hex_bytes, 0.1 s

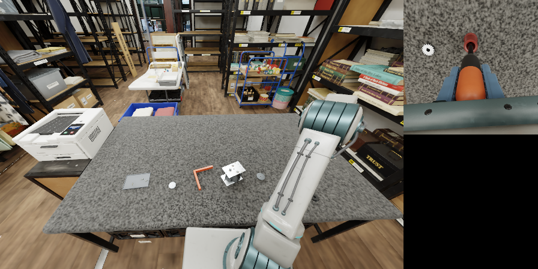R 561 509 478, 0 100 0, -28 0 96, 32. Base. Camera 765, 0 66 75, 100 0 0

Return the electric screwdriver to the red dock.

7E97FE847800800800CE0800800800
